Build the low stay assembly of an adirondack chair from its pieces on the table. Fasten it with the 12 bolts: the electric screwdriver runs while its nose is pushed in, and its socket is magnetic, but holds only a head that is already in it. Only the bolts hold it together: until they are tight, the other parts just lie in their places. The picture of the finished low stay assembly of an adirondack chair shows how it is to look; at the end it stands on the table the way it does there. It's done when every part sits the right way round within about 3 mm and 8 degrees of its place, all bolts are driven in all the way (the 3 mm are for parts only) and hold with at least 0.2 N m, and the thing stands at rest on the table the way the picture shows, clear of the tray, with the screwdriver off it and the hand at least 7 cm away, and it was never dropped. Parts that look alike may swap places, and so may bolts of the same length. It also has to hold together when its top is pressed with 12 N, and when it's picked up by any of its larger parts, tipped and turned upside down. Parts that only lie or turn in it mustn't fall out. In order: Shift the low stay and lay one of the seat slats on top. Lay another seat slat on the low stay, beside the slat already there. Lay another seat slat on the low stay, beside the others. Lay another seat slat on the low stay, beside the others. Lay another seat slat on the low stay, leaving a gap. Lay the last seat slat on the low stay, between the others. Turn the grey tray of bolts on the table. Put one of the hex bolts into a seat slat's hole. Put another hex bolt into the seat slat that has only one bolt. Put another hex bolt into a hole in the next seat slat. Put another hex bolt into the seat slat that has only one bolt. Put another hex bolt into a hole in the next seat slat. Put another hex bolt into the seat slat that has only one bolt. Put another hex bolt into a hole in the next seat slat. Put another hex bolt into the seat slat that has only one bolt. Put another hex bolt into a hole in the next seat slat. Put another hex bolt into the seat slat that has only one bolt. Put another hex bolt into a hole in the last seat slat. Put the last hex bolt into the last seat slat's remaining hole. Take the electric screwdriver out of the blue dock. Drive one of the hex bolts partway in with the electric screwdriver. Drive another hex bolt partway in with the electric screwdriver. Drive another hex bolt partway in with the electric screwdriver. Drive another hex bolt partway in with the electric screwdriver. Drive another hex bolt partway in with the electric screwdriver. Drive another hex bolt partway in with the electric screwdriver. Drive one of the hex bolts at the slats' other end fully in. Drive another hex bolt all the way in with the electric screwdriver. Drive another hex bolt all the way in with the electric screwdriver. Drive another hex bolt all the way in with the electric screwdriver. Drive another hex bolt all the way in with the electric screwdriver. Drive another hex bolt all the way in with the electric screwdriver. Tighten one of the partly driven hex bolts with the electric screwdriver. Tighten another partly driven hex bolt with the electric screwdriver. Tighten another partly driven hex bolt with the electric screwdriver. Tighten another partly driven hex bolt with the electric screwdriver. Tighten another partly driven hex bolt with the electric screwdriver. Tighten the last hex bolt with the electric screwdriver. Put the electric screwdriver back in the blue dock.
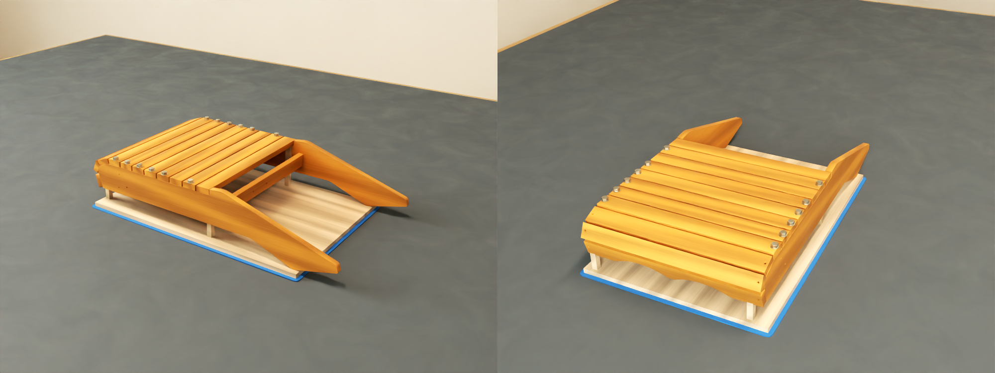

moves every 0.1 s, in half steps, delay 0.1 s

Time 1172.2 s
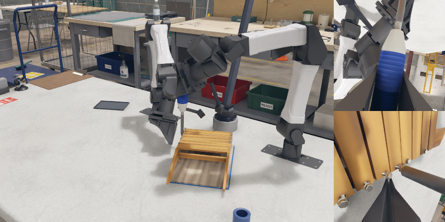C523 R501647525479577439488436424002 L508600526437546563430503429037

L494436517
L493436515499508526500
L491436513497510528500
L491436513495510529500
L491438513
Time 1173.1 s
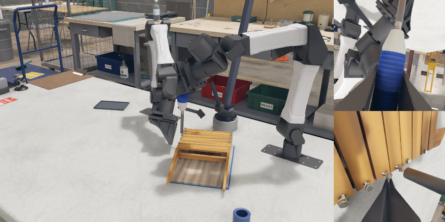C523 R501647525479577439488436424002 L508599526437545563429501429037

L479478506
L481478506499506512500
L482474506
hold
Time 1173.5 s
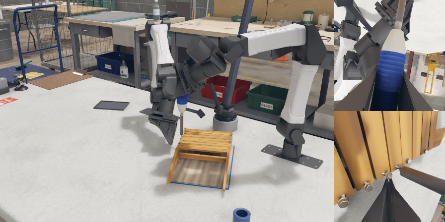C523 R501647525479577439488436424002 L508601526438546564429502429037

hold
hold
hold
hold
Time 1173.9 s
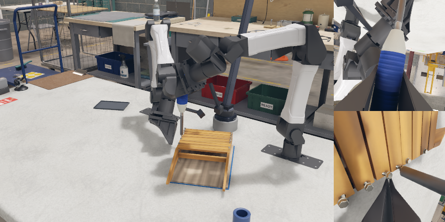C523 R501647525479577439488436424002 L508601526438546564429502429037

hold
hold
hold
hold
hold
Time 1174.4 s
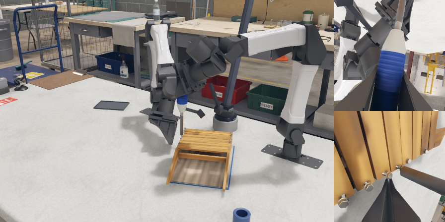C523 R501647525479577439488436424002 L508601526438546564429502429037

hold
hold
hold
hold
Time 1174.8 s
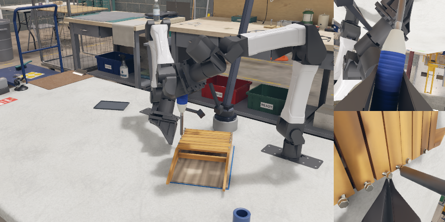C523 R501647525479577439488437424002 L508601526438546564429502429037

hold
hold
hold
hold
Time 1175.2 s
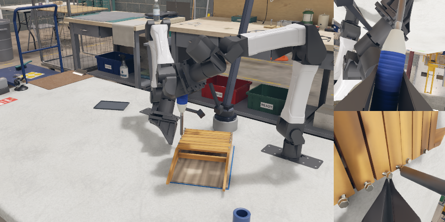C523 R501647525479577439488437424002 L508601526438546564429502429037

L485466508
L491448507500506522500
L495430507499506528500
L497424506499506530500
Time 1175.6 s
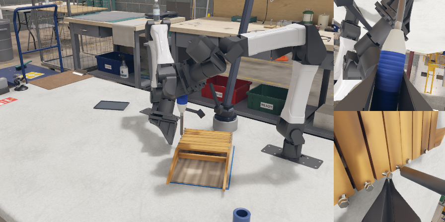C523 R501647525479577439488437424002 L508601526438546564429502429037

L497422506
L494424503497506530500
L494430499495506531500
L492434497
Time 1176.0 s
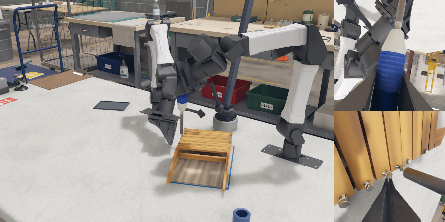C523 R501647525479577439488437424002 L508600526437545563429501429037

L492436497497504528500
L492436499500502524500
L492436501502500522500
L492436501504500522500
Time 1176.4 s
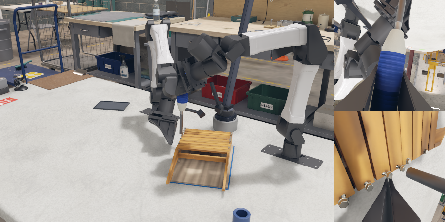C523 R501647525479577439488437424002 L508599525437545563429500429037

hold
hold
hold
hold
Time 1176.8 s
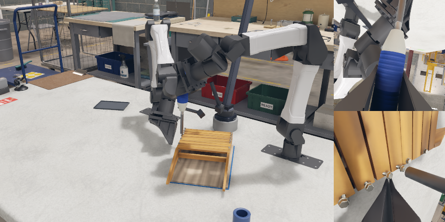C523 R501647525479577439488437424002 L508599525437545563430502428037

hold
R497502508
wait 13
L492438503500504524500
L488448501500504520500
L484464502502504516500
L482472502501504514500
L482476502501504512500
L480480500501504510500
L480482500
L482478500501504510500
L484472500
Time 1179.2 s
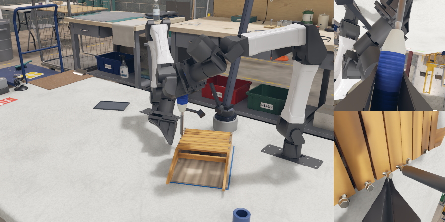C523 R501647525479577439488437424002 L508601525437546563430503428037

hold
hold
hold
hold
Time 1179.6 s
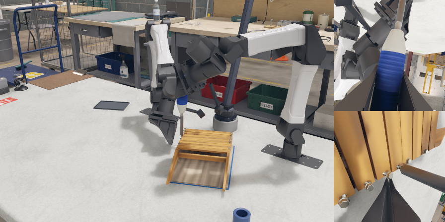C523 R501647525479577440488437424002 L507601525438546563430504428037

hold
hold
hold
hold
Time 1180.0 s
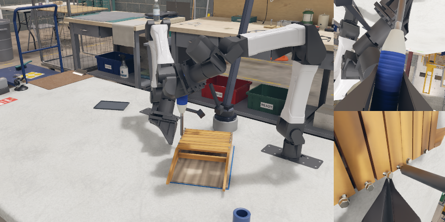C523 R501647525479577440488437424002 L507601525438546563430504428037

hold
hold
hold
hold
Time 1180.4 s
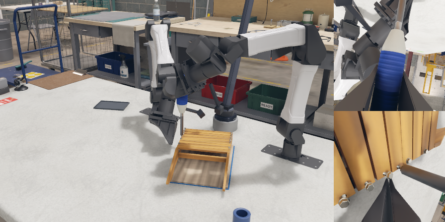C523 R501647525479577440488437424002 L507601525438546563430504428037

hold
hold
hold
hold
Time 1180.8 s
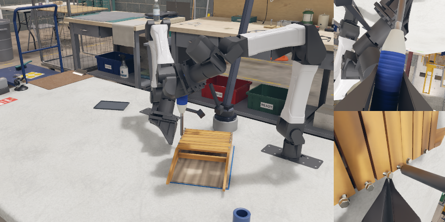C523 R501647525479577440488437424002 L507601525438546563430504428037

hold
L486474501501504512500
L490482503503504508500
L494486505504504504500
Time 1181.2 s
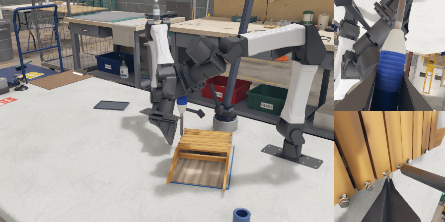C523 R501647525479577440488437424002 L507601525438546563430504428037

L496486504504502502500
L497486506506502501500
hold
L497486506
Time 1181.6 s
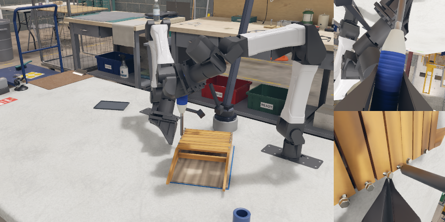C523 R501647525479577440488437424002 L508601525438546563430504428037

L497486506508502499500
hold
hold
L497486508
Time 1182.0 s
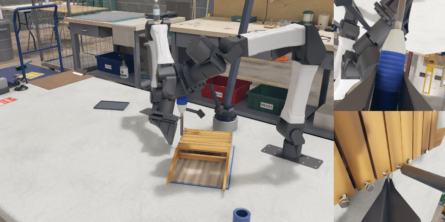C523 R501647525479577440488437424002 L508601525438546563431504428037

hold
hold
L497486506506502501500
L497484506504502504500
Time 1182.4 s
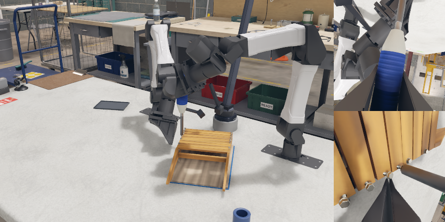C523 R501647525479577440488437424002 L508601525438546563431504428037

hold
hold
hold
hold
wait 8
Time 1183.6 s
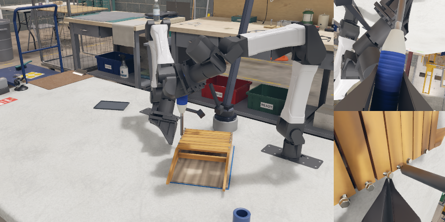C523 R501647525479577440488437424002 L508601525438546563430504428037

hold
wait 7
L494486505
L495486507
hold
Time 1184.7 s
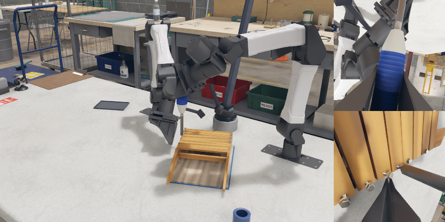C523 R501647525479577440488437424002 L508601525438546563430504428037

L497486506506502501500
L497486506
hold
L497486508508500499500
hold
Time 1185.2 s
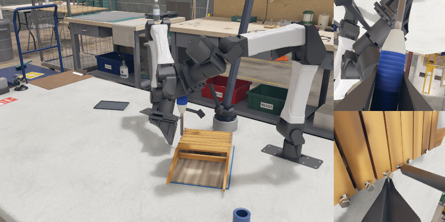C523 R501647525479577440488437424002 L508601525438546563431504428037

L497486510
hold
hold
hold
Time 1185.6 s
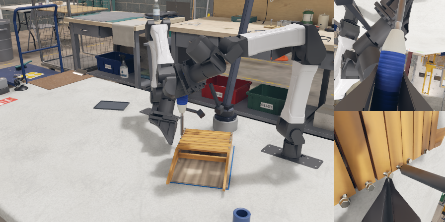C523 R501647525479577440488437424002 L508601525438546563431505428037

L497486506504502504500
L494486505503504506500
hold
hold
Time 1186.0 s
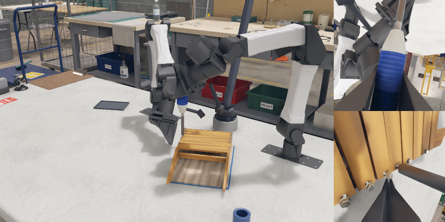C523 R501647525479577440488437424002 L508601525438547563431506428037

hold
hold
hold
hold
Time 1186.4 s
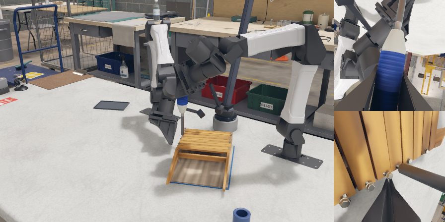C523 R501647525479577440488437424002 L508601525438547563431506428037

hold
hold
hold
hold
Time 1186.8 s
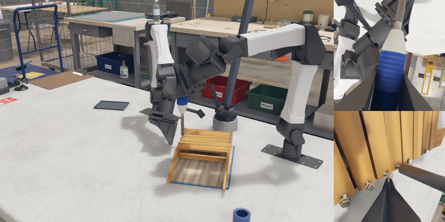C523 R501647525479577440488437424002 L508601525438547563431506428037

hold
hold
hold
hold
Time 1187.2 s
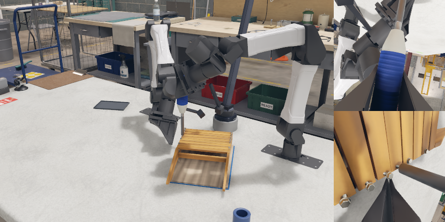C523 R501647525479577440488437424002 L508601525438547563431506428037

hold
hold
hold
hold
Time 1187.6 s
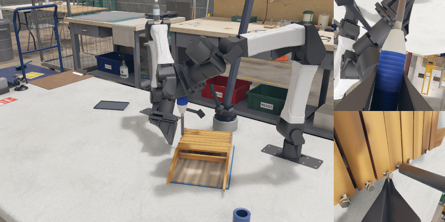C523 R501647525479577440488437424002 L508601525438547563431506428037

hold
hold
hold
L494484505
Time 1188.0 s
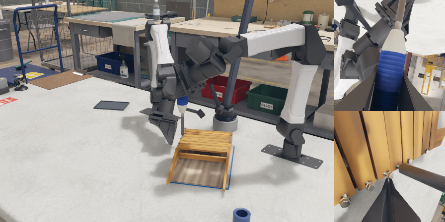C523 R501647525479577440488437424002 L508601525438547563431506428037

L492484503501504506500
L490484503501504508500
L489482507499506508500
L491482511499508510500
hold
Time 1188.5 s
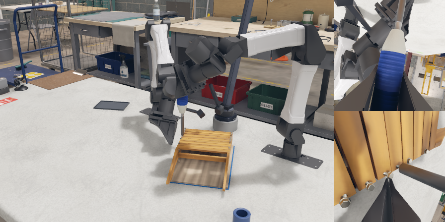C523 R501647525479577440488437424002 L508602525438547563431505428037

hold
L491482511
L489480511499508510500
L489480509
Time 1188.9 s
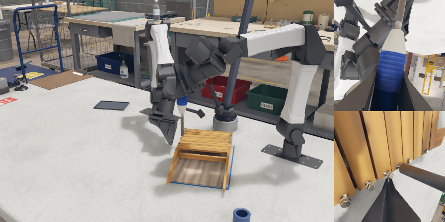C523 R501647525479577440488437424002 L508602526438547563430505428037

hold
hold
L489480507499506510500
L488482503501504508500
L490482501501502508500
L490482499
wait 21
L498496500500502502500
L508512497499498494500
L510526495499498486500
L510540495500498482500
L511548493500496478500
L513554493500496476500
L515558492499496474500
L517558492499496474500
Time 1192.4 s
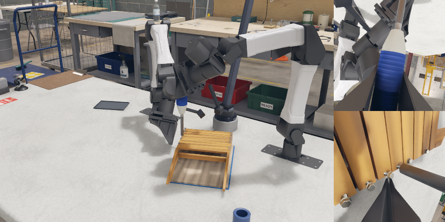C523 R501647525479577440488437424002 L507602525439547563431505428037

L517558492
L517558492
L517558492499496474500
hold
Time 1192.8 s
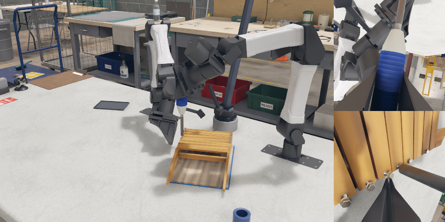C523 R501647525479577440488437424002 L507603525439548563431506428037

hold
hold
hold
L517556492
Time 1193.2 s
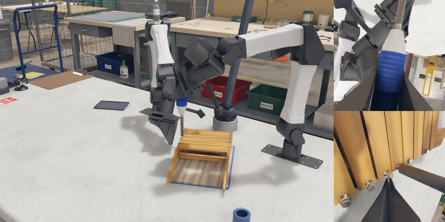C523 R501647525479577440488437424002 L507603525439548563430506428037

hold
hold
L517556492
hold
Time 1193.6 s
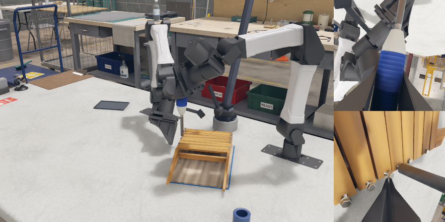C523 R501647525479577440488437424002 L507603525439548563430506428037

L517556492
hold
L517556492499494474500
hold
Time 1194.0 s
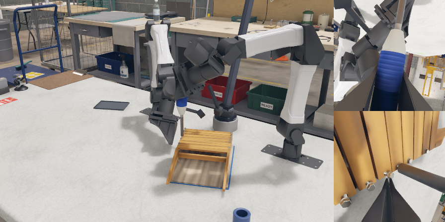C523 R501647525479577440488437424002 L507603525439548563430506428037

hold
L515556492
L517558492
hold
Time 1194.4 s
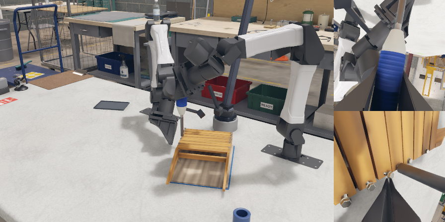C523 R501647525479577440488437424002 L507603525439548563430506428037

hold
hold
hold
hold
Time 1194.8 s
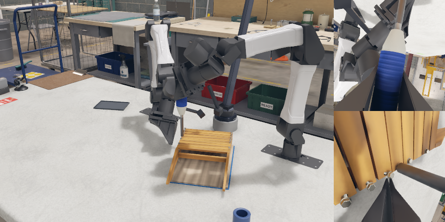C523 R501647525479577440488437424002 L507603525439548563430506428037

L517558492
hold
hold
L517560492
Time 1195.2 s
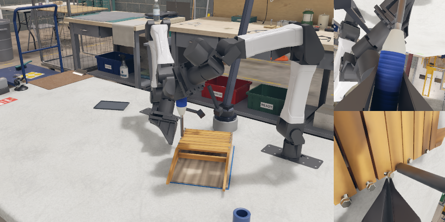C523 R501647525479577440488437424002 L507604525439548563430506428037

hold
hold
hold
L517558492497494474500
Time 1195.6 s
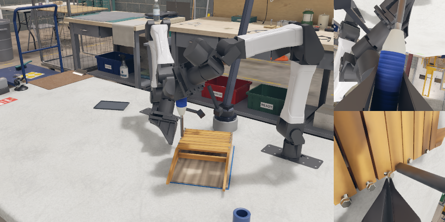C523 R501647525479577440488437424002 L507604525439548563430506428037

hold
L517560492
hold
hold
